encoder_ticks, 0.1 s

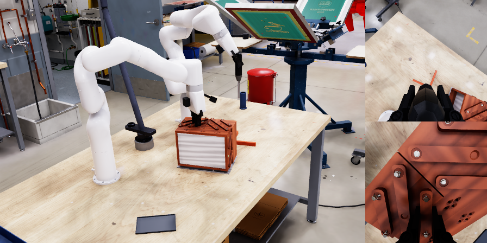R joints 43 -5 6 124 1 61 -14, 349 2 222, 0 0 -100, 88 -47 0, 16. L joints 25 -39 -2 125 -28 80 -116, 400 300 433, 39 31 -87, 63 -78 0, 34. Camera 1299 -1315 907, -57 73 -39, 80 59 -7
2533,1986,2118,3460,2057,2742,1890,16,2333,1605,2030,3468,1732,2963,731,34

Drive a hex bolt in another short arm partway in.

2533,1986,2118,3460,2056,2742,1890,14,2333,1605,2031,3466,1732,2964,730,0
